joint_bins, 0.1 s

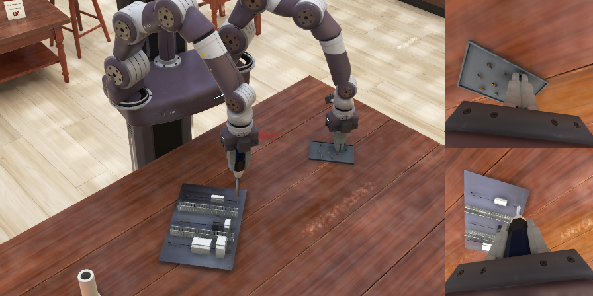R joints -25 17 33 92 0 38 40, 408 -25 167, 0 0 -100, 26 97 0, 33. L joints 38 24 64 68 11 22 -71, 366 410 16, 8 -3 -100, 38 92 0, 4. Torso joints 694. Base. Camera 1397 -709 1218, -65 41 -64, 53 85 1

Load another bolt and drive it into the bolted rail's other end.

128 128 128 128 128 128 128 1 128 128 128 128 128 128 128 19 128 128 128 128
